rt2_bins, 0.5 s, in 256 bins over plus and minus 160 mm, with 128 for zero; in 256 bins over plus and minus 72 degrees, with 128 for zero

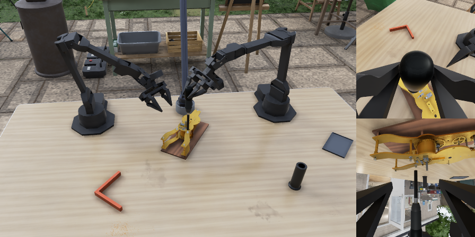R 182 -114 156, 61 58 -54, -71 71 -4, 65. L 278 -29 274, 31 -70 -64, -91 -41 0, 34. Camera 1282 -183 918, -79 9 -60, 11 99 0

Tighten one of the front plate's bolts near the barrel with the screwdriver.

0 128 128 128 128 128 128 6 128 128 126 128 128 128 162
